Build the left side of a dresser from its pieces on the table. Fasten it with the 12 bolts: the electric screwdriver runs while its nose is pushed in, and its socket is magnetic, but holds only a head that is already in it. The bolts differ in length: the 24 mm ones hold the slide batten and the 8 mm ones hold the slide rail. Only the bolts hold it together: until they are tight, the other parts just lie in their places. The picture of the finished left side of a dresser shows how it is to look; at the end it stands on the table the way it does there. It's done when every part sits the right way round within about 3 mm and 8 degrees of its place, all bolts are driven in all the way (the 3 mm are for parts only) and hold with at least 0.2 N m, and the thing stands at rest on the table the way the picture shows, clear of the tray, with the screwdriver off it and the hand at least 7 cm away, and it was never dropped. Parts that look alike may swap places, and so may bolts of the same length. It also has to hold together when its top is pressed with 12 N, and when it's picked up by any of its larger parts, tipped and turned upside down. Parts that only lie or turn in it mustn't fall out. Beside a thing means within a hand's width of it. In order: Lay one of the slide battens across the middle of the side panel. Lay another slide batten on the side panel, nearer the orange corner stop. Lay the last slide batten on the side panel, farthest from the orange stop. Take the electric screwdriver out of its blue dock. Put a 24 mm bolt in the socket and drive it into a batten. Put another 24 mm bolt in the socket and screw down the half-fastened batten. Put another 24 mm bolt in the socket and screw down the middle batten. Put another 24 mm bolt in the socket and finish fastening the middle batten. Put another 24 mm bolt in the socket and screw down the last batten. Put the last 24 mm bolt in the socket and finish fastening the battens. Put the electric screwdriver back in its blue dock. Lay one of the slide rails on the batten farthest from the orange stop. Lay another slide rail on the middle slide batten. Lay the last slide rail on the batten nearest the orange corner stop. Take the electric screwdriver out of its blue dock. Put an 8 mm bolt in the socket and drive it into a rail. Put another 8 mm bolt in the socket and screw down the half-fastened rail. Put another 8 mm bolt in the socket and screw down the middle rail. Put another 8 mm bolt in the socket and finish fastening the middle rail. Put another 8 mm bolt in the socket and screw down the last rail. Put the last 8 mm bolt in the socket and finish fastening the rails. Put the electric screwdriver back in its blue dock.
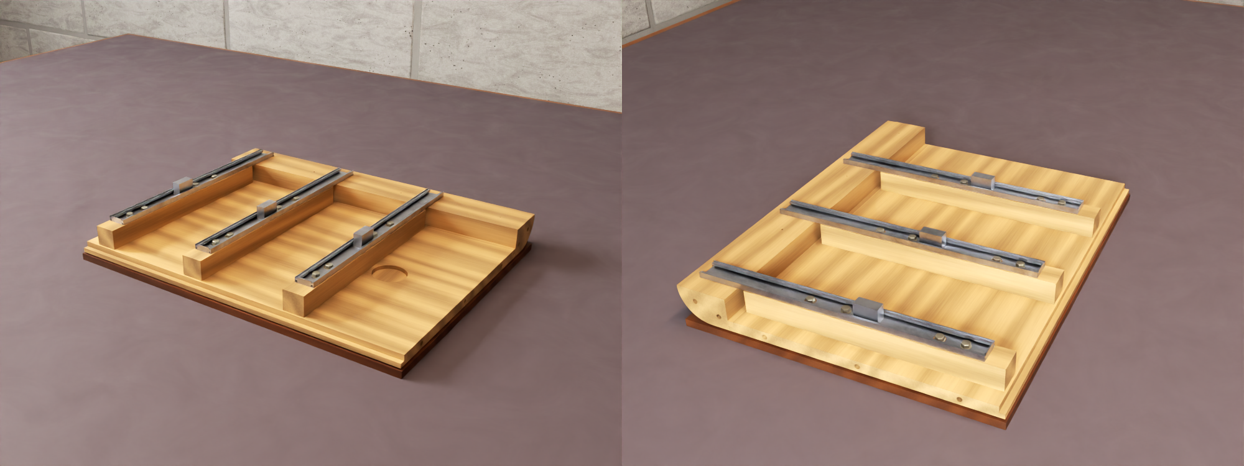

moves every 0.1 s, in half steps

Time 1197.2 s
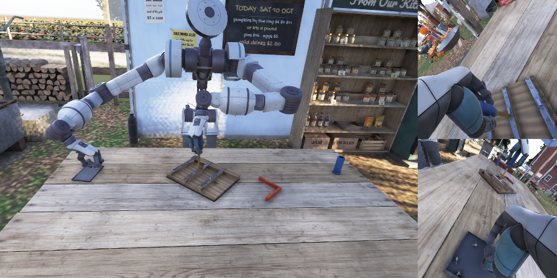C525 R362679526505600500600495493000t524546633i527571635m508555593e343607632 L500644527521598504533489594021t521469653i534426654m509428654e614583558

R498498495
R498498499
hold
hold
hold
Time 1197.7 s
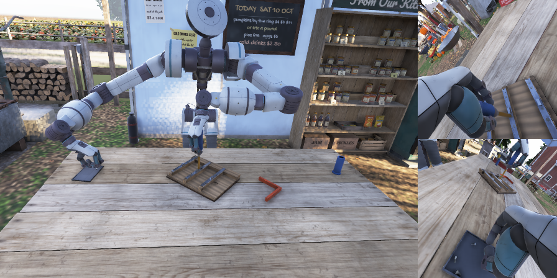C525 R361678525505600500600495493000t524546633i527571635m508555593e343608631 L500644527521598504533489594021t521469653i534426654m509428654e614583558

hold
hold
hold
hold
hold
hold
hold
hold
hold
hold
hold
hold
hold
hold
hold
hold
hold
hold
hold
Lm500510496
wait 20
R501500503502502501500
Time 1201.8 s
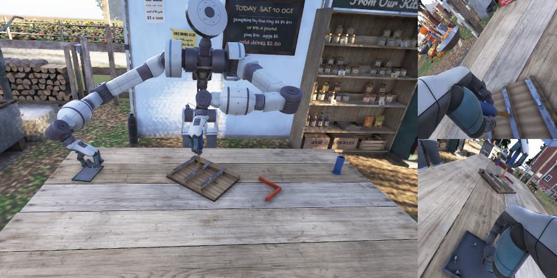C525 R361678525505600500600495493000t524546633i527571635m508555593e343608631 L500644527521598504533489594021t522469653i534426654m509428654e614583558

R504500506505506504500
R509500510508512507500
R512498513513516510500
R515498517516520513500
R517498517518524514500
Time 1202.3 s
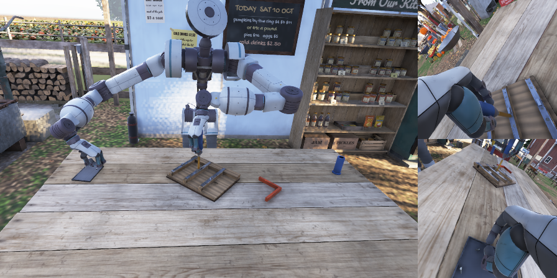C525 R363678528498600509598504481000t524546633i527571635m508555593e341605633 L500644527521598504533489594021t522469653i534426654m509428654e614583558

R518500520519528516500
R515502521519530516500e484468507 Lm499511495
R514500519517530516500
R514502519516532515500
R512502518515532517500
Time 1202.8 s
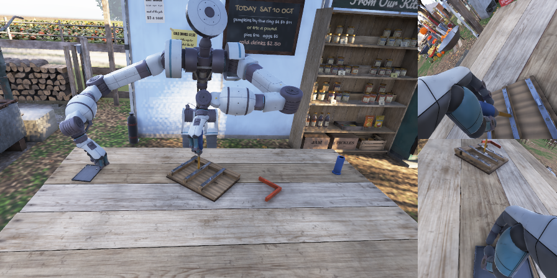C525 R367679535487595529586525456000t524546633i527571635m508555593e337597635 L500644527521598504533489594021t522469653i534426654m509428654e614583558

R511504515512534518500
R510502513510534517500
R510502513509534514500
R511500511507534516500
R509500510505536515500
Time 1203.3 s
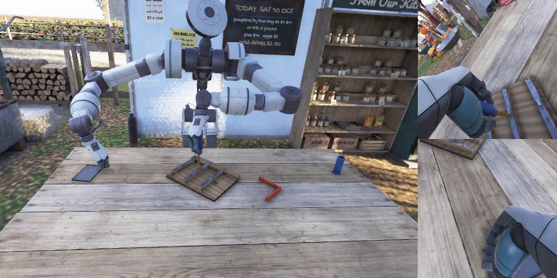C525 R370679539484590541565541436000t524546633i527571635m508555593e335592636 L500644527521598504533489594021t522469653i534426654m509428654e614583558

R507502509503536514500
R506500507500536515500
R504500506500536515500
R505498504499538514500
R503498503497538512500
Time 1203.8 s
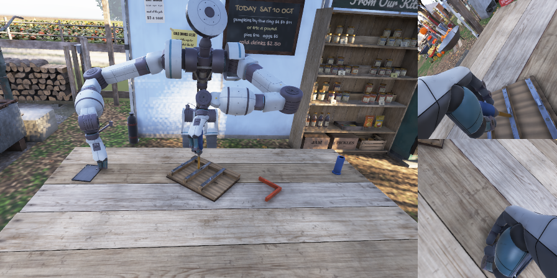C525 R371679540488588547534548419000t524546633i527571635m508555593e333587638 L500644527521598504533489594021t522469653i534426654m509428654e614583558

R501498503497536512500
R499500502495536513500
R499500502495536513500
R499500502493538512500
R497500501493538512500
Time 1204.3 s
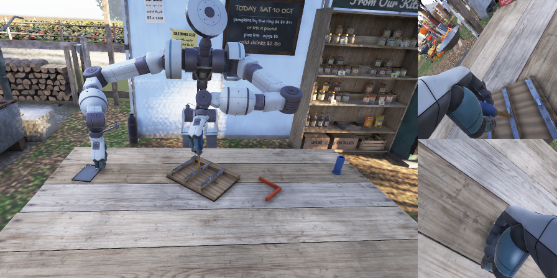C525 R371679541494588546504547412000t524546633i527571635m508555593e333585640 L500644527521598504533489594021t522469653i534426654m509428654e614583558

R497498503491536512500
R495498502489536511500
R493498501489536511500e506520524
R493498501487536510500
R490498503487536510500
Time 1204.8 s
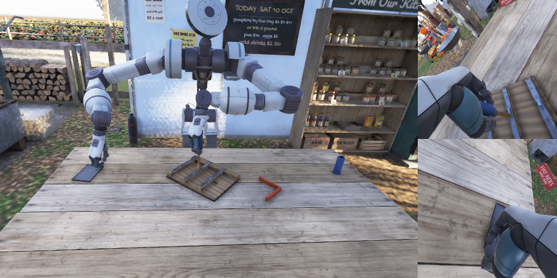C525 R370678540500592539470537412000t524546633i527571635m508555593e334588646 L500643527521598504533489594021t522469653i534426654m509428654e614582558

R490502504487536510500
R490500503486536509500
R490498503486534509500
R488498504484534509500
R485498505484534509500
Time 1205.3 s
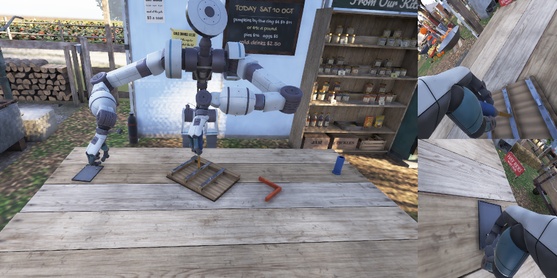C525 R367678541504597524438521424000t524546633i527571635m508555593e337597653 L500644527521598504533489594021t522469653i534426654m509428654e614582558

R483496504484534509500
R483494504482534508500
R484494507480534507500
R483496510480534507500
R484494509482532508500e520534525
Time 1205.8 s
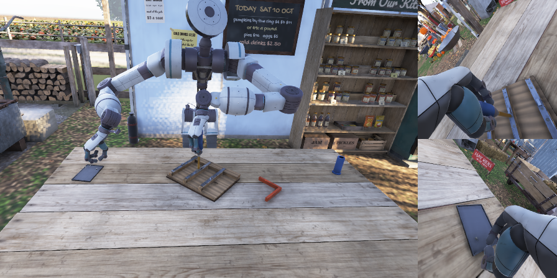C525 R363677541503600508419507442000t524546633i527571635m508555593e342607661 L500644527521598504533489594021t522469653i534426654m509428654e614582558

R483494506482532508500
R485496505484528509500
R488502504486524507500
R492508503490516504500
R497518501495508502500 Li497513495
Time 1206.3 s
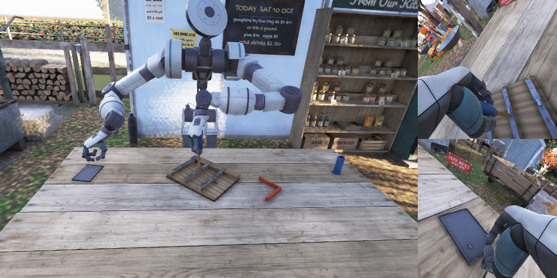C525 R359677542499600493407496462000t524546633i527571635m508555593e347616665 L500644527521598504533489594021t522469653i534426654m509428654e614582558

R500518500
hold
hold
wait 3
R500502500
hold
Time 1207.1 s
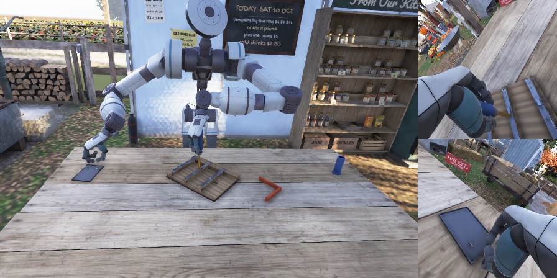C525 R359679542498600494407496463000t524546633i527571635m508555593e348617665 L500644527521598504533489594021t522469653i534426654m509428654e614582558

hold
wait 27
R502504494500498500500e496496494
R506510485500496500500
R508516473500492500500
R511518468500492500500
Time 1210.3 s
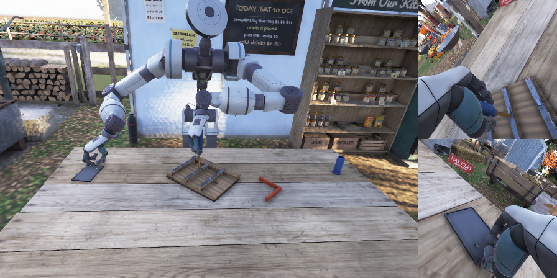C525 R360682538498600494409496459000t524546633i527571635m508555593e348617663 L500644527521598504533489594021t522469653i534426654m509428654e614582558

R510516474498492499500
R507514483
R505512493
R501510498
R500508500
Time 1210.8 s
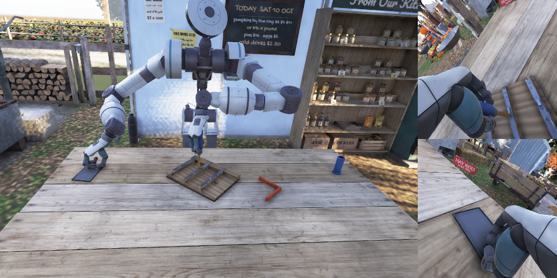C525 R362685535499600493410496457000t524546633i527571635m508555593e349620660 L500644527521598504533489594021t522469653i534426654m509428654e614582558

hold
R500502500
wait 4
Rt501499501
Rt500502501i500498501
Rt500504500i500496500
R500502500502498501500i501495500
R500502500502494501500t500504500i501495500e490488498
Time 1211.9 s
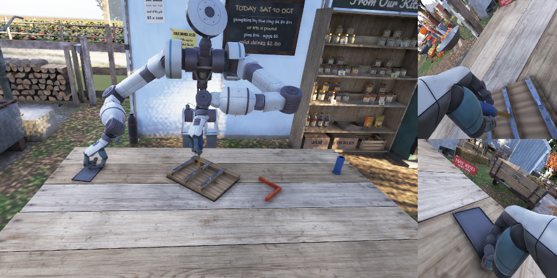C525 R362685535499600493410496456000t524549633i527568635m508555593e349620660 L500644528521598504533489594021t522469653i534426654m509428654e614583558

R501502498500490500500t500499500i500499500m500500499
R501502498500488500500t501500500
R501502496500488500500m500500498
R500502496500488500500t500501500
R501502496500488500500
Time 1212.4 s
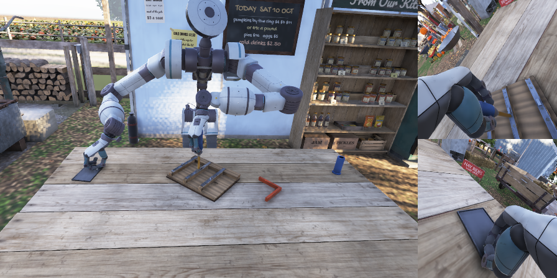C525 R362685534499600493415496448000t524549633i528567635m508555591e347616661 L500643528521598504533489594021t522469653i534426654m509428654e614583558

R501502498500488500500
R501502498498488499500
R501502496498488499500
R501502496500488500500
R501502496500488500500
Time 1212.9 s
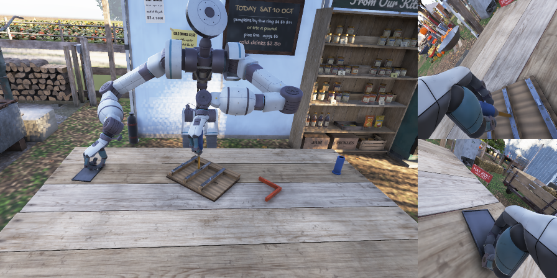C525 R362685534500600493421496439000t524550633i528567635m508555591e345612662 L500644528521598504533489594021t522469653i534426654m509428654e614583558

R501502496500488500500e488478502
R501502496500486500500
R500502496500486500500
R500502496500488500500
R500502496500488500500
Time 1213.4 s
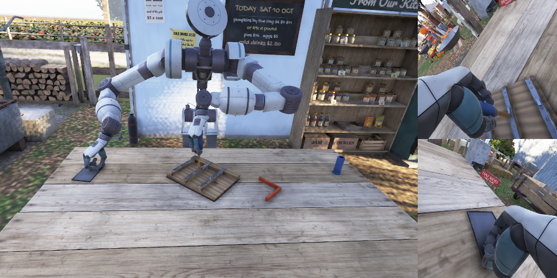C525 R363685533501600493428496430000t524550633i528567635m508555591e342607662 L500644528521598504533489594021t522469653i534426654m509428654e614583558

R500500496498488499500
R499500497498488499500
R500500496500488500500
R501502496500488500500
R501502496500488500500
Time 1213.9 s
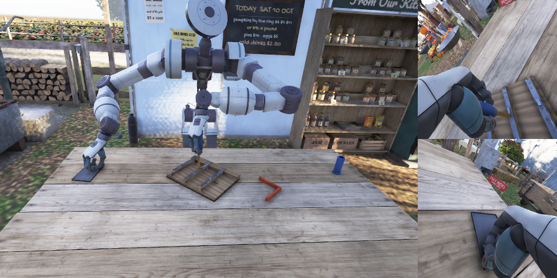C525 R363685532501600493435496424000t524549633i528567635m508555591e340603662 L500644527521598504533489594021t522469653i534426654m509428654e614582558

R503502499500488500500 Li498513496
R501502496500488500500
R501502496501488498500
R501502496501488498500
R501502498500488500500
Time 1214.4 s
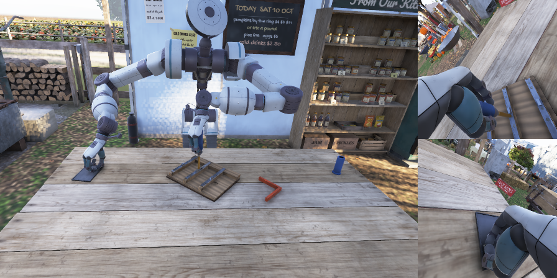C525 R363685531502600494444496417000t524550633i528567635m508555591e338599661 L500644528521598504533489594021t521469653i534426654m509428654e614582558

R499500497498488499500e491478496
R499500497500488500500
R500502496500488500500
R501502496500488500500
R505502498500490500500
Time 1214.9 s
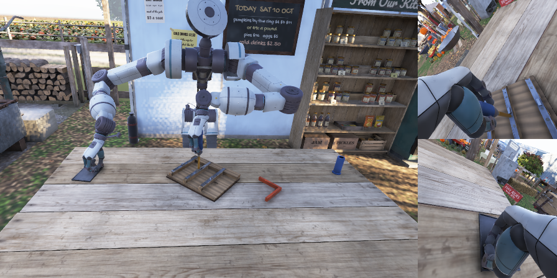C525 R363685530503600494454496411000t524550633i528567635m508555591e336594660 L500644527521598504533489594021t521469653i534426654m509428654e614583558

R510500497
R512500498
R512500498
hold
Ri500499500
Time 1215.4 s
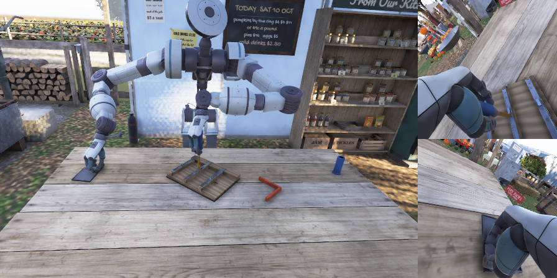C525 R365685530503600494456496410000t522550633i528567635m508555591e336594659 L500644527521598504533489594021t521469653i534426654m509428654e614583558

R502502501
R500502500
hold
R497502501
hold
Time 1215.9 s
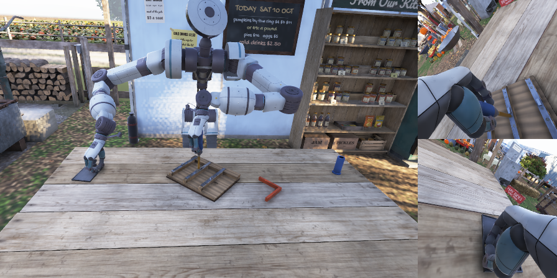C525 R365685530503600494456496410000t523550633i528567635m508555591e336593659 L500644527521598504533489594021t521469653i534426654m509428654e614583558

hold
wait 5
Rt501501500
Rt501503499i500497499m500500498
Rm501500496
hold
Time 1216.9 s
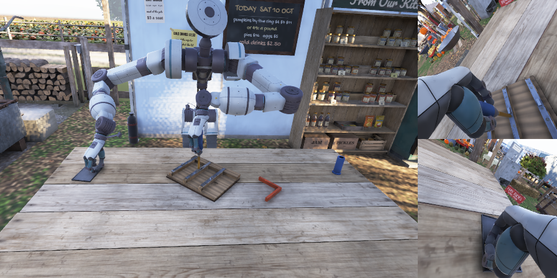C525 R365685530503600494456496410000t524550633i528566635m508555590e336593659 L500644527521598504533489594021t521469653i534426654m509428654e614583558

R500500500m500500496 Lt501474493
Rm500500496 Li497513495
R500498500
R499496502m500500498
R499494502m500500499
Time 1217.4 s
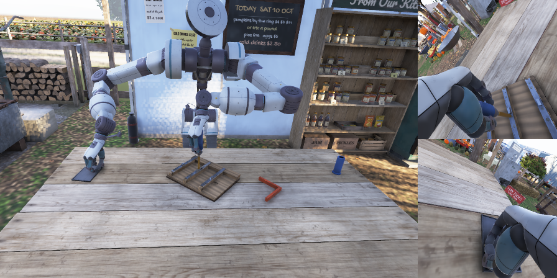C525 R365685530503600494456496410000t524550633i528566635m509555584e336593660 L500644527521598504533489594021t521469653i534426654m509428654e614583558

hold
R500496500
hold
hold
hold
hold
hold
hold
hold
hold
hold
hold
hold
hold
hold
hold
Lm499511495
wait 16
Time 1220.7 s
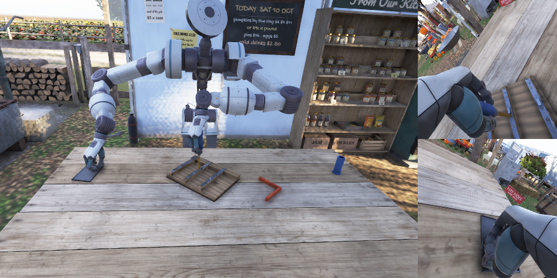C525 R365684530503600494456496410000t524550633i528566635m509555583e335593660 L500644527521598504533489594021t521469653i534426654m509428654e614583558

R500490500 L500488500
R502474501 L499474497
R507452499500500496500 L491458494500502500500t501474492
R514438497501500492500e487464499 L478450491501508498500
R527440491502500484500 L454446486501520498500e468466472
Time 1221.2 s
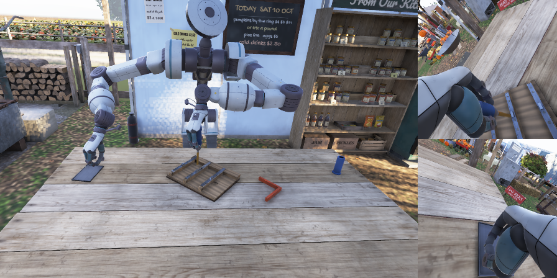C525 R367674530507600494456497410000t524550633i528566635m509555583e334589661 L498635526522597503537489592021t521469653i534426654m509428654e612579556

R542456487505500472500 L427450484500530500500
R551470479506500464500 L411450480500536500500e441464466
R558480480507502460500 L406454482500538500500
R559482481505502459500 L409452479500538500500
R558484484503500460500 L411454480501538503500e440472472
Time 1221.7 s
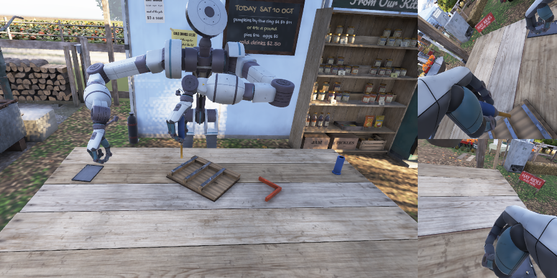C525 R382667526538593499457516411000t524550633i528566635m509555583e332582655 L475624521523597496564488576021t521469653i534426654m509428654e597571548

R556482484501500460500 L415450477499538502500
R555482485499500459500 L414450472499538502500
R556482484497498458500 L412454473499538502500e437472479
R557482482495498459500 L410454477499538502500
R555482481492498460500 L410454482499536502500
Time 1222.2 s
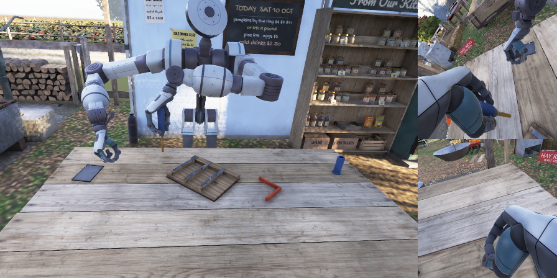C525 R397662522564577499466528410000t524550633i528566635m509555583e331581650 L455613514521597489584488553021t521469653i534426654m509428654e581563541

R556484484492498460500 L416458484499534502500
R555486485490498460500 L426466486499530502500
R556488488490498460500 L441476487499526502500e452488492
R557488486488498461500 L462494492499516502500
R558486484486500460500 L484510496
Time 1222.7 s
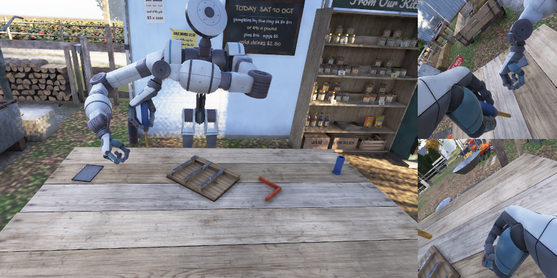C525 R413656517588548496479530407000t524550633i528566635m509555583e337597652 L437606510517597485595488530021t521469653i534426654m509428654e566560538

R557486482483500461500 L498514499
R556490484485500462500 L503506499500500500500
R552490484485500462500
R553488487484500464500
R551488486485500466500
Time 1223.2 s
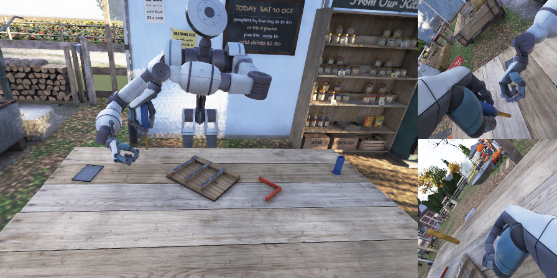C525 R428652513598516492488523403000t524550633i528566635m509555583e356629656 L437608510517597485595488530021t521469653i534426654m509428654e566562538

R550486488486500471500
R547484491491500479500e552552495
R543480494496500490500
R536476497
R528482500
